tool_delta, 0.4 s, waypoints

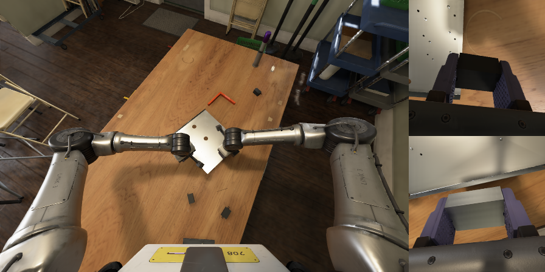R 115 677 181, 0 100 -1, 78 1 62, 58. L -93 677 161, 0 100 0, -78 0 -62, 44. Base. Head 0 69. Camera 777, 0 93 36, 100 0 0

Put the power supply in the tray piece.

R499499499500500500490 L500501500500500502490 B557471526
